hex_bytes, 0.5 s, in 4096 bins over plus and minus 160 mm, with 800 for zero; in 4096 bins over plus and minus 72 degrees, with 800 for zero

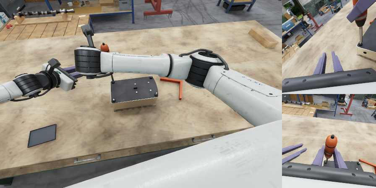R -145 372 448, -6 63 78, 100 0 7, 32. L -288 450 469, 29 51 81, 81 32 -49, 22. Base. Head -16 55. Camera 1355, 0 82 58, 100 0 0

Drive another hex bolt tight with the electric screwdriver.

800800800800800800FFF800800800800800800D3C800800800800800
